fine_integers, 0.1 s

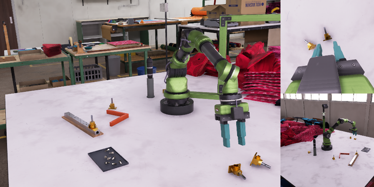R 515 327 100, 21 13 -97, 54 -84 0, 40. Camera 1450 399 540, -89 -36 -29, -37 93 -4
51541,32725,10007,-29231,-8659,-3653,4033

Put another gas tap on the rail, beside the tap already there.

51933,33040,7903,-29288,-9377,-2683,5632
